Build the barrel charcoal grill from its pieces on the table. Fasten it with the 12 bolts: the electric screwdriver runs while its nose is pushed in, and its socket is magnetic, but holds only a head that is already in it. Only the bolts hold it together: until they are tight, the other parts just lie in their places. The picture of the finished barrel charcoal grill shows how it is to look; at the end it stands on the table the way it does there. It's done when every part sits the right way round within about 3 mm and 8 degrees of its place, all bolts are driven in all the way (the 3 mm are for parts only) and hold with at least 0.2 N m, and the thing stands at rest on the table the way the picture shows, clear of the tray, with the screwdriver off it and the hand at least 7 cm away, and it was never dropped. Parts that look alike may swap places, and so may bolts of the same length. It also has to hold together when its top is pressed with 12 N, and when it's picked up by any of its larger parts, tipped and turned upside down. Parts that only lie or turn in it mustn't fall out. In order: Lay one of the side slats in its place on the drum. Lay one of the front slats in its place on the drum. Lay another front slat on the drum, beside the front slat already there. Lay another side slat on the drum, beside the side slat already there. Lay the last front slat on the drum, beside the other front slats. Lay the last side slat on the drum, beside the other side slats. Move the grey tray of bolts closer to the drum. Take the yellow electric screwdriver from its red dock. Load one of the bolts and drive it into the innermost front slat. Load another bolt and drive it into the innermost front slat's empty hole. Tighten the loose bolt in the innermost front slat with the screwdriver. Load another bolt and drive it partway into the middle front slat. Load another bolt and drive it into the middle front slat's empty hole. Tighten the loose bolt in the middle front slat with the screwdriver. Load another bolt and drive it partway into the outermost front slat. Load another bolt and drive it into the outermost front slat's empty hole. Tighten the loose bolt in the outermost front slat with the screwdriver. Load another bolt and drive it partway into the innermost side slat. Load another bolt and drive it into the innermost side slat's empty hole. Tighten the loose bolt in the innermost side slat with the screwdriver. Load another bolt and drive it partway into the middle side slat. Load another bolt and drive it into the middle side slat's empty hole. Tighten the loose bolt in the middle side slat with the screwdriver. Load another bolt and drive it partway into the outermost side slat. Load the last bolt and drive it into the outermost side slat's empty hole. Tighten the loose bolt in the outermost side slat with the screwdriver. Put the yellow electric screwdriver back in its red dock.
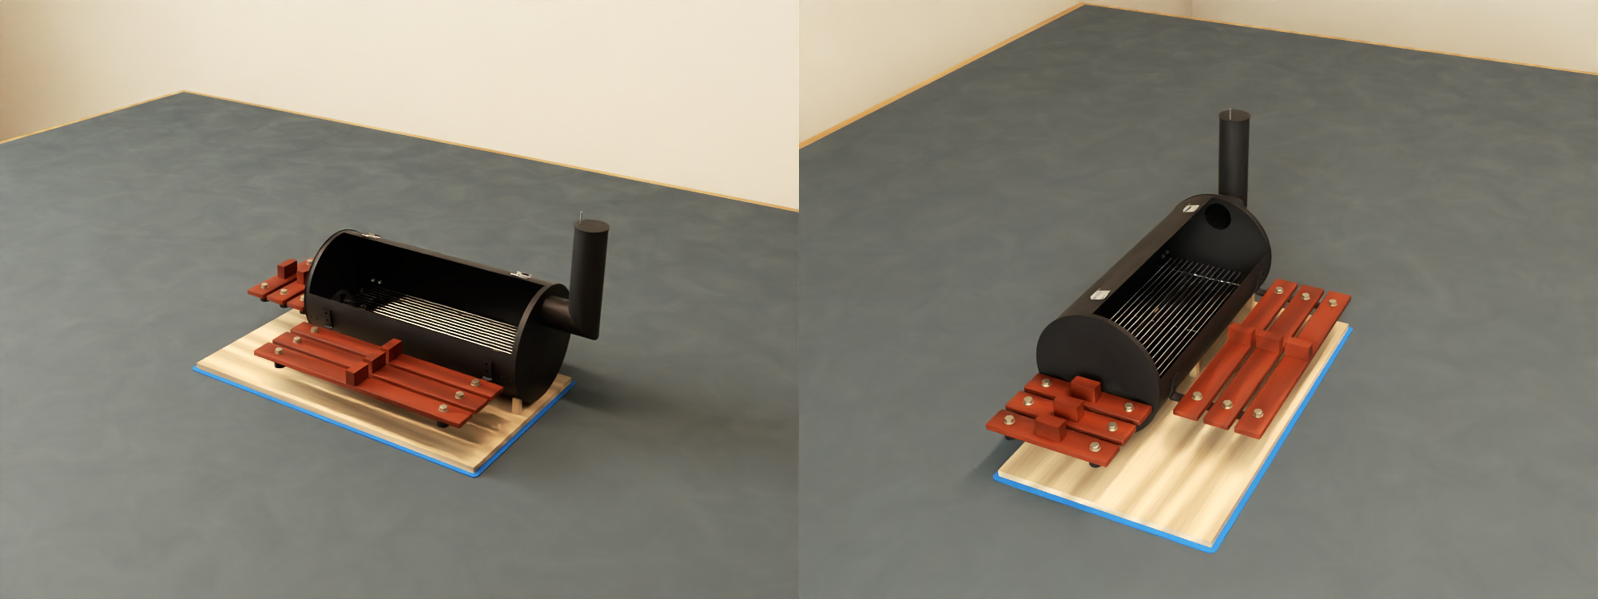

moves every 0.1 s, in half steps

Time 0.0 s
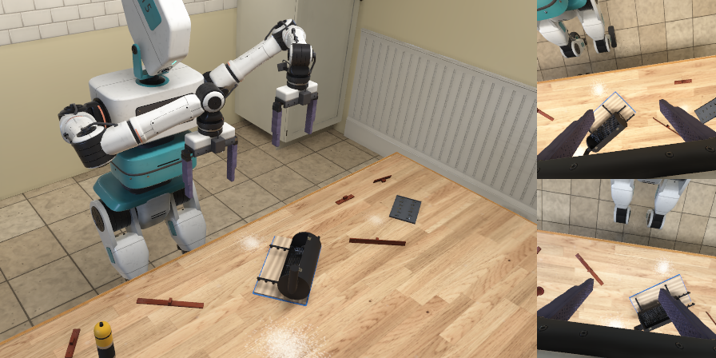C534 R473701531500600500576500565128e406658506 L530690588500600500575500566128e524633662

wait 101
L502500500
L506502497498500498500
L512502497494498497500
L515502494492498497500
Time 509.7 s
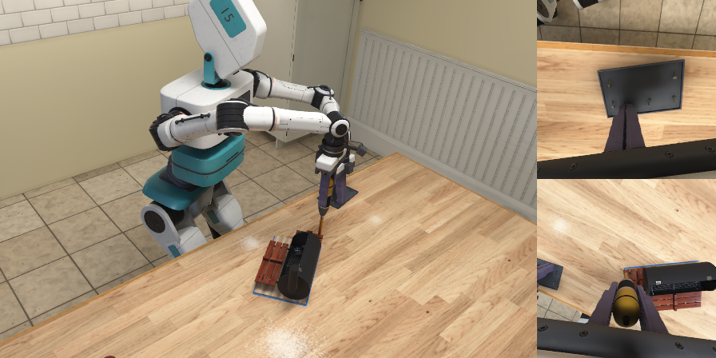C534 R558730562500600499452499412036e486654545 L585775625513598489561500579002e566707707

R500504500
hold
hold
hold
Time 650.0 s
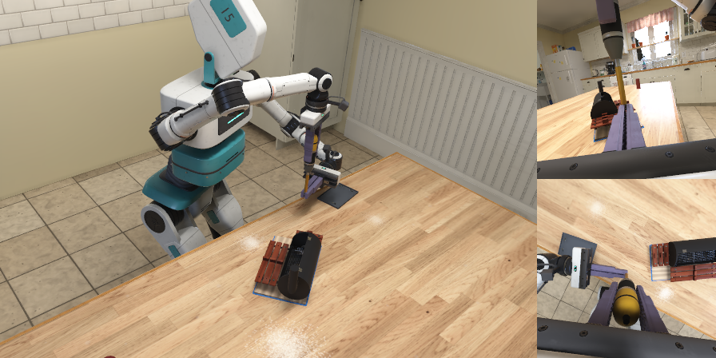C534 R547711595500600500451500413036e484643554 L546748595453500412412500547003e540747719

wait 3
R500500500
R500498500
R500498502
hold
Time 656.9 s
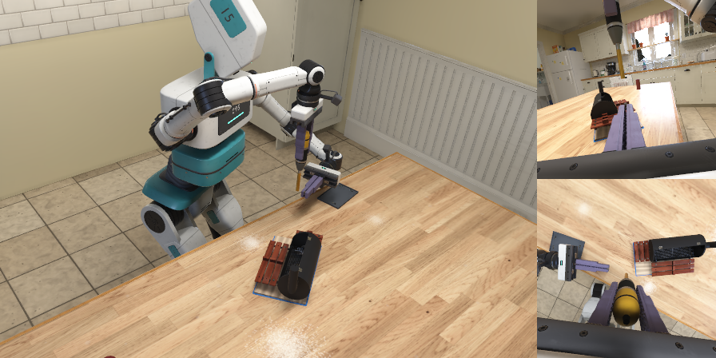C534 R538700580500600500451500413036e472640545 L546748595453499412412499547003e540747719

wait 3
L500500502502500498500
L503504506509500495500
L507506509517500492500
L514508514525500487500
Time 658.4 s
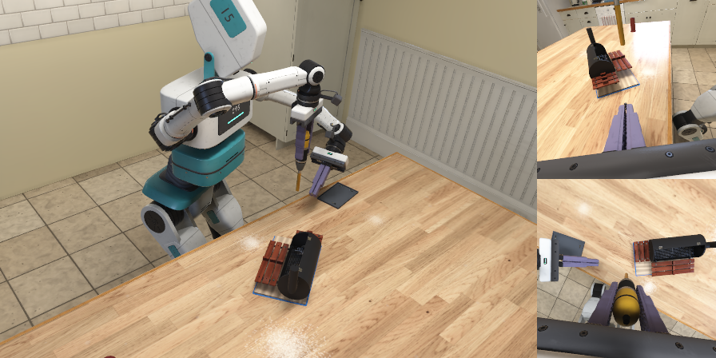C534 R538700580500600500451500413036e472640545 L554754604460554426412500547003e555724724

L517516524532500484500
L519514526530500484500
L519512526530500482500
L519514526532500482500
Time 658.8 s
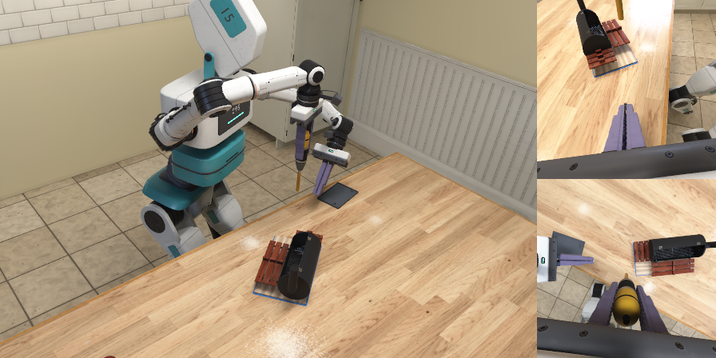C534 R538700580500600500451500413036e472640545 L559758610470577443412500547003e560717720

L519514526532500482500
L521516526532500482500
L523516527532500482500
L521516528532500484500
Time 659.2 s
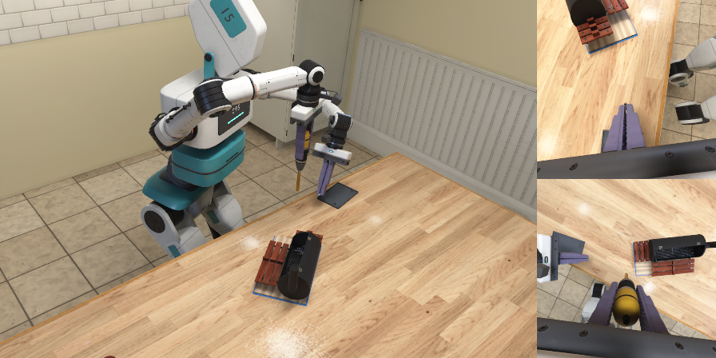C534 R538700580500600500451500413036e472640545 L564761616481591464412500547003e563712713

L521516528530500484500
L524516529530500482500
L524516531532500482500
L522518534532500482500
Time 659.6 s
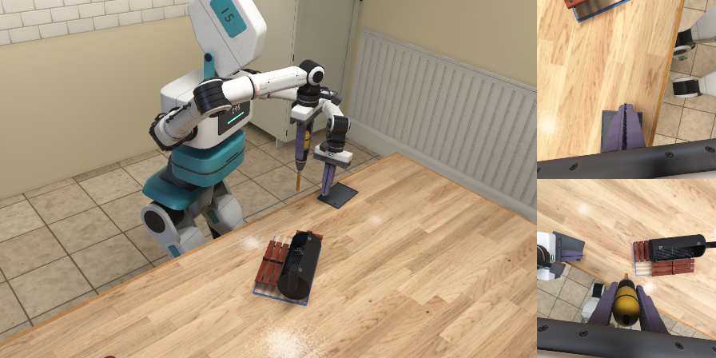C534 R538700580500600500451500413036e472640545 L569765622493599487412500547003e566709706

L524520533532500484500
L526522533530500484500
L524522531526500485500
L519520524519500490500
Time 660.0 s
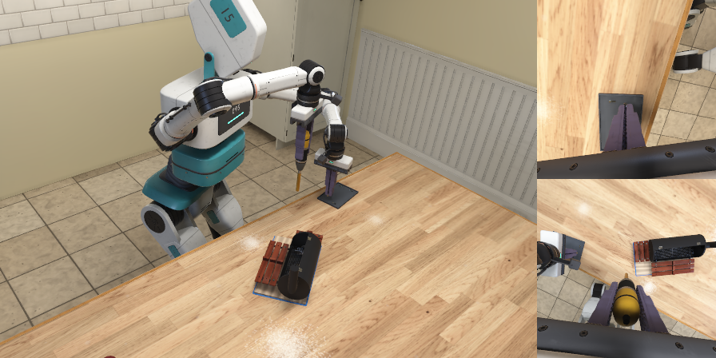C534 R538700580500600500451500413036e472640545 L573769629504600507412500547003e567707699

L514520516511500495500
L507520509
L500520504
hold
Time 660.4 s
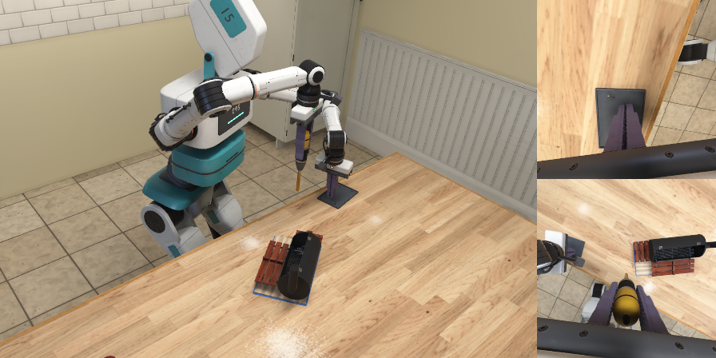C534 R538700580500600500451500413036e472640545 L576774632508599515412500547003e567708698

hold
hold
hold
L500500500500500498514
L500500500500500498508
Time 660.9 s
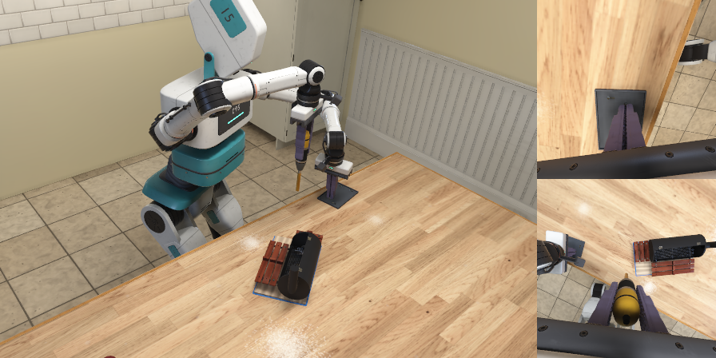C534 R538700580500600500451500413036e472640544 L576775632508599514412501547003e567708698

hold
hold
hold
hold
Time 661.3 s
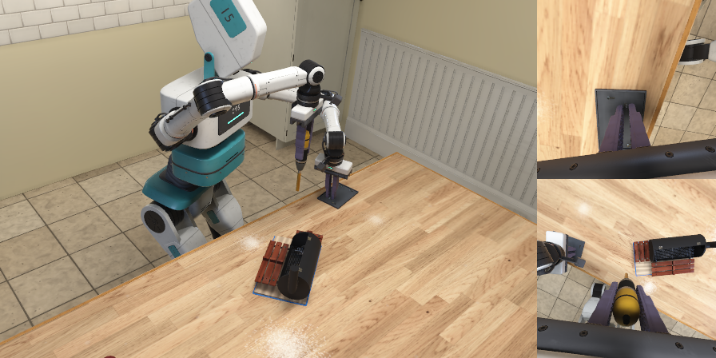C534 R538700580500600500451500413036e472640544 L576775632509599514412501547011e567708698

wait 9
L500498500
L500486500
L500470498
L500466498
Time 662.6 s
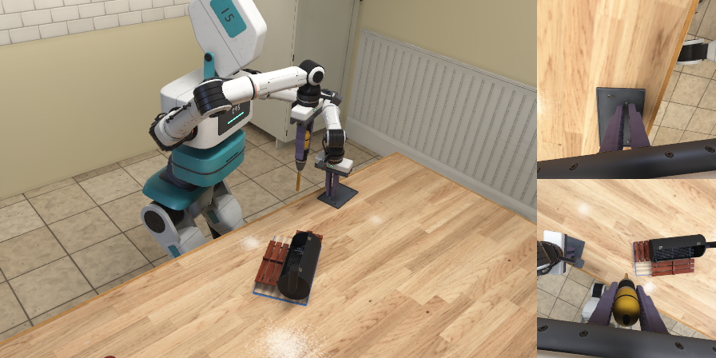C534 R538700580500600500451500413036e472640545 L576771632509599514412501547011e567707698

L500472498
L500496500
L502518500
L500520502
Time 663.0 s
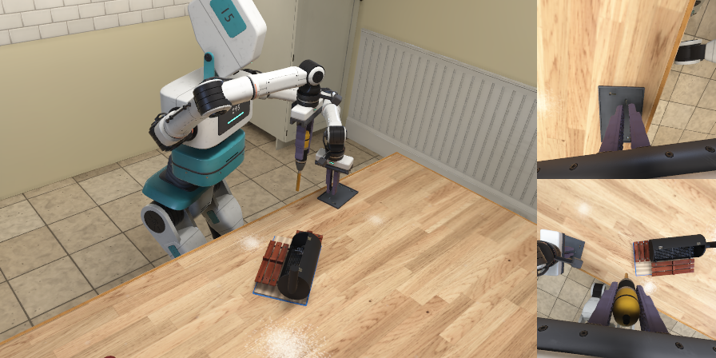C534 R538700580500600500451500413036e472640545 L576769631509599514412501547011e567706697

hold
hold
L500500500
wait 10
L500504504500498500500
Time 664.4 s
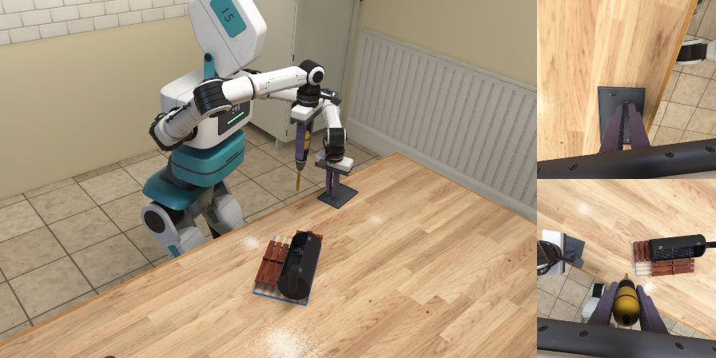C534 R538700580500600500451500413036e472640545 L576771632509599514412501547011e567707697

L501510508
L501512508500496500500
L503510506
L502506504500498500500
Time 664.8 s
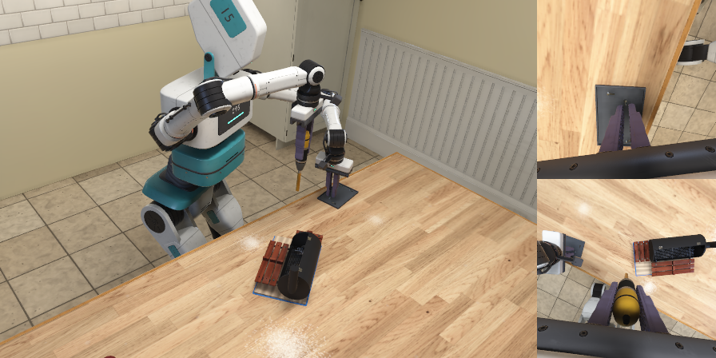C534 R538700580500600500451500413036e472640545 L576773633508599515411501545011e567708699

hold
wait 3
L500502500
L500504500
L500506500
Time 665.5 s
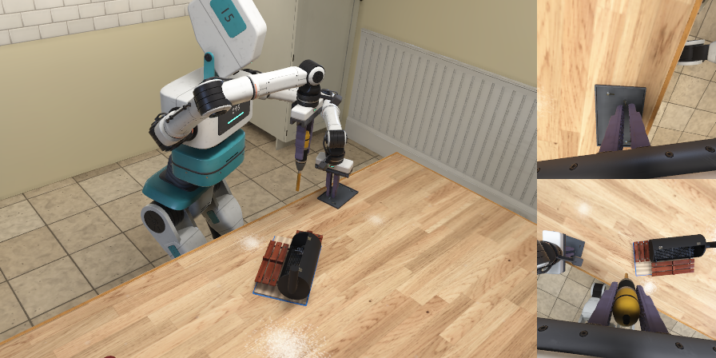C534 R538700580500600500451500413036e472640544 L576774633508599515410501545011e567708699

L500506498
L500506498
L500504498
hold
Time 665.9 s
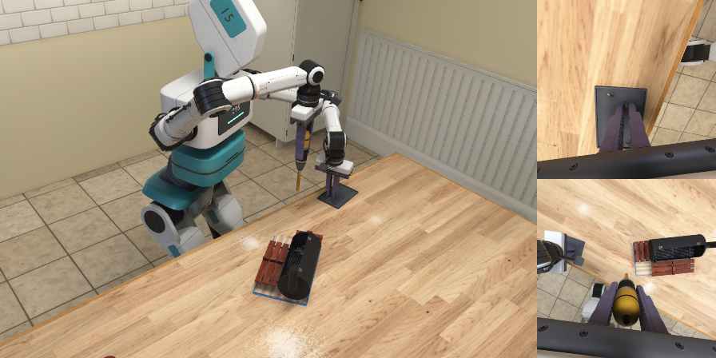C534 R538700580500600500451500413036e472640545 L577775633508599515410501545011e567709698

L500502500
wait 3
L500500500500500500489
hold
hold
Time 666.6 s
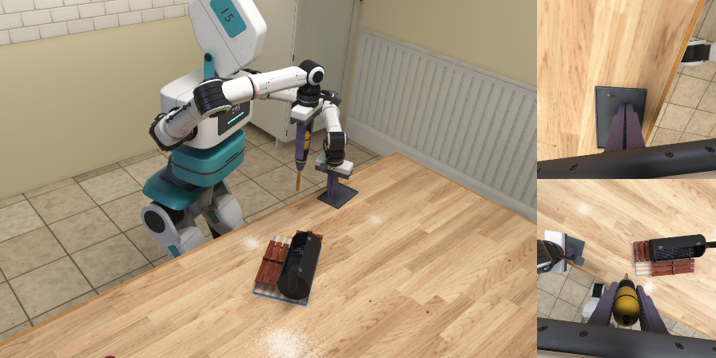C534 R538700580500600500451500413036e472640545 L577775633508599515410501545001e567709698

hold
hold
hold
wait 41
L498490500
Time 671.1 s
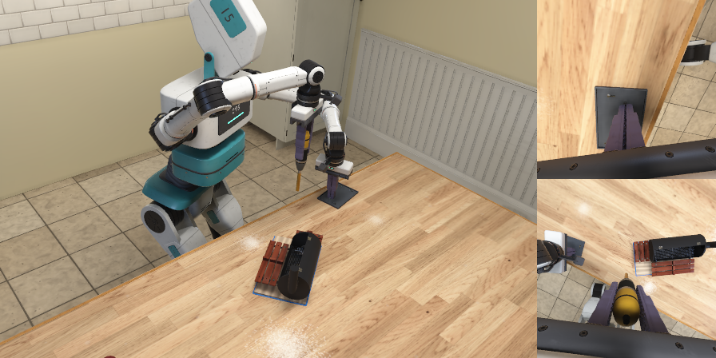C534 R538700580500600500451500413036e472640545 L577775633508599515410501545002e567709698

L498472500
L486460486493500505500
L467456462481500510500
L460462452472502515500
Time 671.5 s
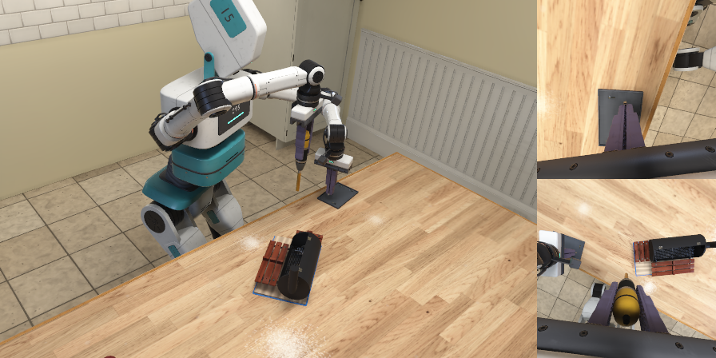C534 R538700580500600500451500413036e472640545 L574769630506599510410500545002e567706699

L462466454468502516500
R503500508 L465470458468500516500
R506502517 L467474458468500518500
R510504533 L467476462468502518500
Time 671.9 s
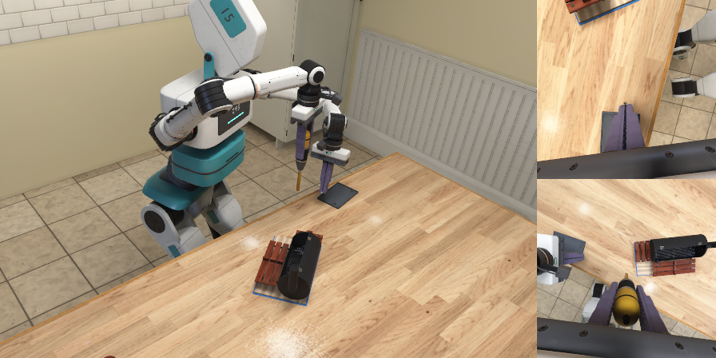C534 R538700581500600500451500413036e474640545 L565761619492598484411500545002e566708704

R514504549 L467474464468502518500e494508531
R516510552 L469472463468502518500
R515518544 L471472463468500516500
R511522527 L471474463468500516500
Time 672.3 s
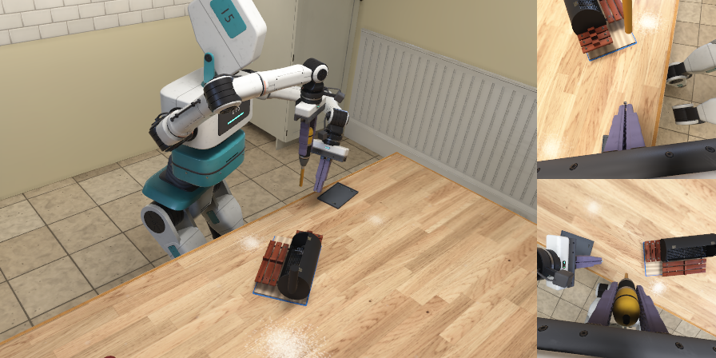C534 R542703592500600499451499413036e479641552 L558755611480590461411500546002e565711711

R505522511 L472476465468502516500
R500516502e502498500 L471476463468502518500
L471478463470500518500
R500498500 L472482465470500518500
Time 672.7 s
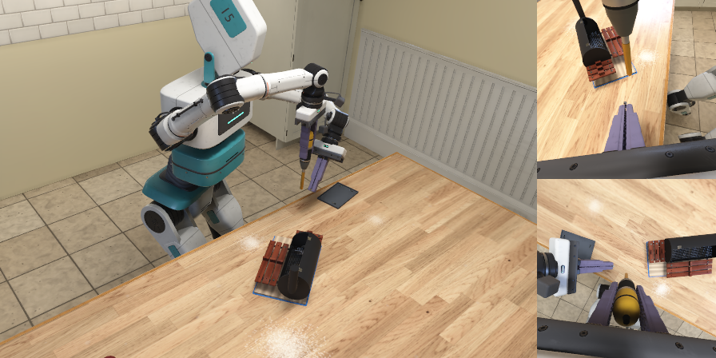C534 R543707593500600500451500413036e480641552 L552749603469575441412500547002e562716715

L472488465468500516500
L478492470471500514500
L485494480479500511500
L493498489489500507500
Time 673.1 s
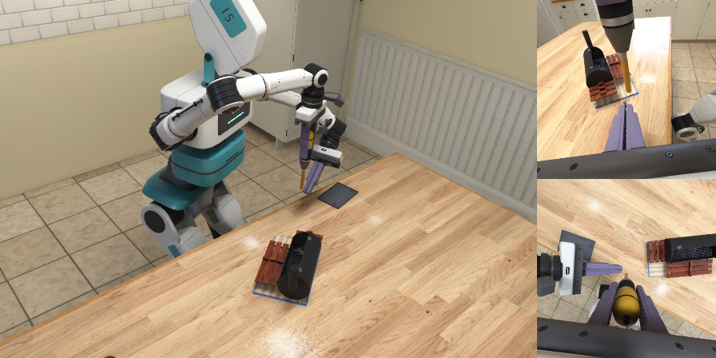C534 R543707593500600500451500413036e480641552 L548747597462558428412500547002e558723718

L496500497
hold
hold
hold
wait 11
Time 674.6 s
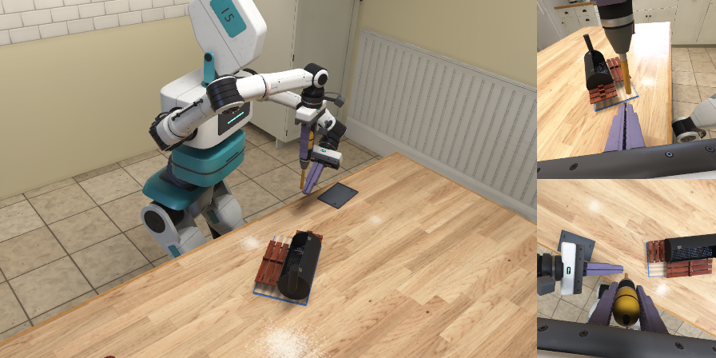C534 R543707593500600500451500413036e480641552 L547747597461556427412499547002e558724718

R504498502
R513500507
R519502510
R519504510
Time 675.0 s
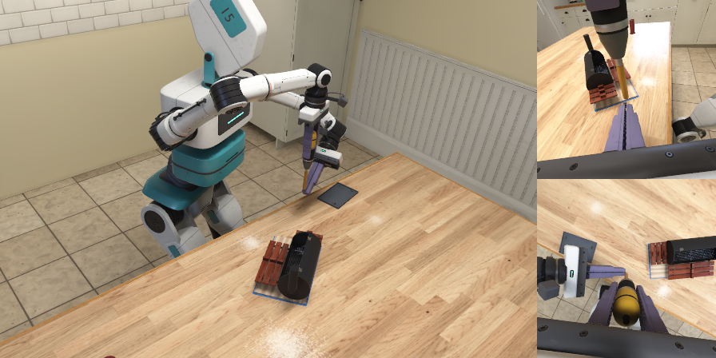C534 R545707594500600500451500413036e482642554 L547747597461556427412499547002e558724718

R513506507 L500498500
R504504503
R500504502 L500498500
R498504500
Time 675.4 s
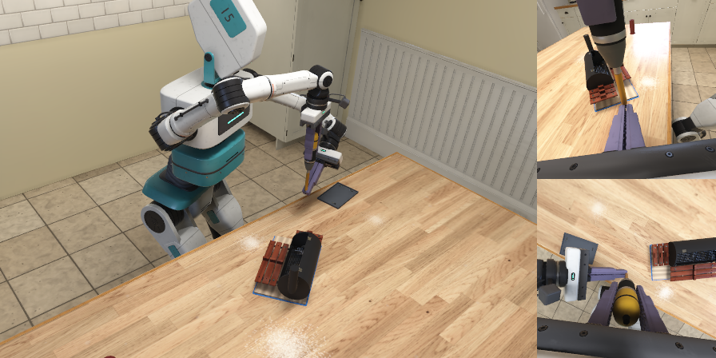C534 R547709595500600500451500413036e484642555 L547747597461556427412499547002e558724718

R498502500
hold
R500500500
hold
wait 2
